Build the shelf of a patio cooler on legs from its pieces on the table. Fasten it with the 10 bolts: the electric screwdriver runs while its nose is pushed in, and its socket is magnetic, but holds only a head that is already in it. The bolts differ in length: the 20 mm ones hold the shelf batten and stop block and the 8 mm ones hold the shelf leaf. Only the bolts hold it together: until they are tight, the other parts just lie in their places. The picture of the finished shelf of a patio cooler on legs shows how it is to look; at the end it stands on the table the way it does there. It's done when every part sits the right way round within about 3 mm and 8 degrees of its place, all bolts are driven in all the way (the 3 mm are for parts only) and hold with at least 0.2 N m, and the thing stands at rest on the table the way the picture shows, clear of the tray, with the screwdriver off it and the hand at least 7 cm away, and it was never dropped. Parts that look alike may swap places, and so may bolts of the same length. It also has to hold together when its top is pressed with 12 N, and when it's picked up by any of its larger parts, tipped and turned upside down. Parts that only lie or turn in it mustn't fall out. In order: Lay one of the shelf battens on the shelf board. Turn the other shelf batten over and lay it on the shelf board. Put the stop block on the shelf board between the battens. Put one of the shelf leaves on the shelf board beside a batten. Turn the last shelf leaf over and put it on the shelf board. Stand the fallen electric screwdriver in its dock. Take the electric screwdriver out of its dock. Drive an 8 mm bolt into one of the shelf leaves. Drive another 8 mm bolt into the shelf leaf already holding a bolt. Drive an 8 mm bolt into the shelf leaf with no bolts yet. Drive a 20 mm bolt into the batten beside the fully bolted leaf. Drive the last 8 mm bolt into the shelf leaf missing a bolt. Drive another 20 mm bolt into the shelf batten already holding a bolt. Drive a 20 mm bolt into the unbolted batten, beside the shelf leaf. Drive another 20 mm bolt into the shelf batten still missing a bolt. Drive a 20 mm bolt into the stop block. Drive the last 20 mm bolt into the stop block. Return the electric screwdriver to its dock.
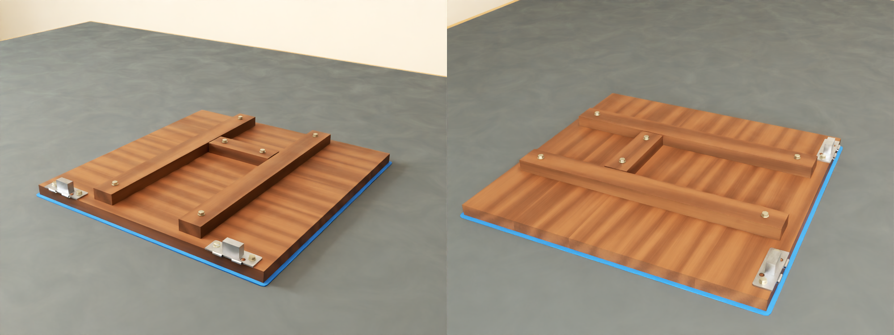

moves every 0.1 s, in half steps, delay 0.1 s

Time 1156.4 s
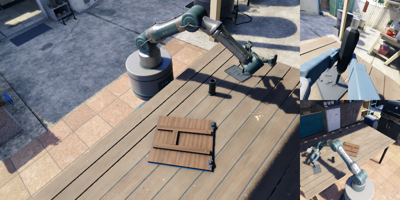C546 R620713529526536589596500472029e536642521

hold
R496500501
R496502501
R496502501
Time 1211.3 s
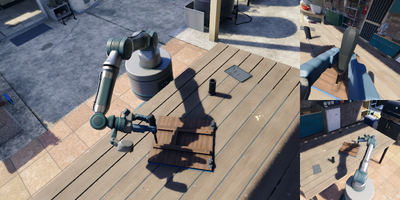C546 R477704398596529496496501400029e440649486

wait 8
R499494503
R499492503
R497494503
R499498504
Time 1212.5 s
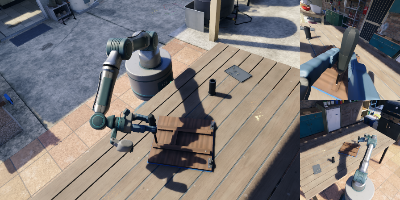C546 R477704398596529496496501400029e440649486

R499502504
R501504504
R501496502
hold
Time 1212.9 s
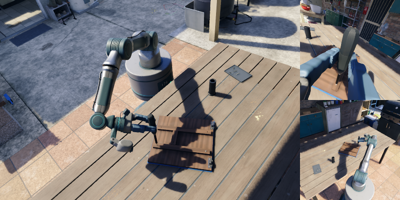C546 R477705398596529496496500400029e440649486

hold
R499496504
hold
hold
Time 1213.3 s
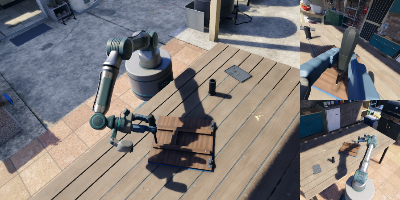C546 R477704398596529496496501400029e440649486

hold
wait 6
R499494503
R499492503
hold
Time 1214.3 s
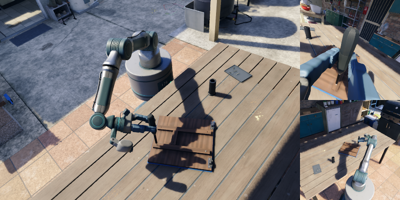C546 R476704398596529496496501400029e440649486

R501498502
R501502502
R499504503
R499504503
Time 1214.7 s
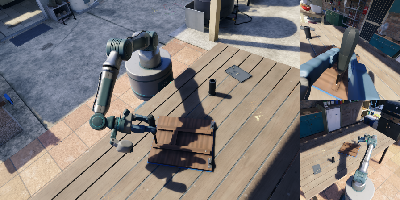C546 R476705398596529496496501400029e440650486

R499504503
R501504504
R501502504
R501504504
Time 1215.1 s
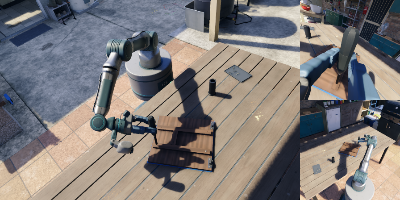C546 R476707398596529496496501400029e440651485

R499504503
R499506503
R499504503
R501496502
